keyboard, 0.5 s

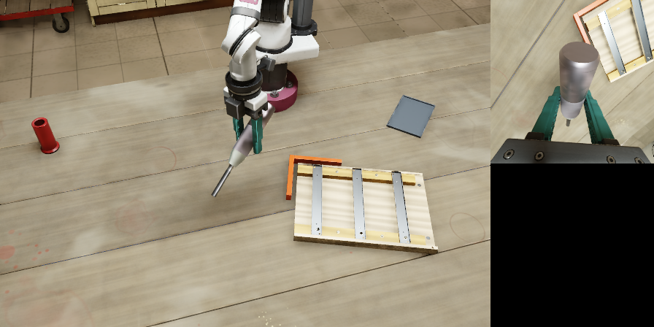R 7 719 712, 6 100 -3, 76 -7 -64, 36. Camera 1668, 0 74 67, 100 0 0

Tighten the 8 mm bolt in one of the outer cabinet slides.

> d108 f10 s45 i3 e22 l13 x36
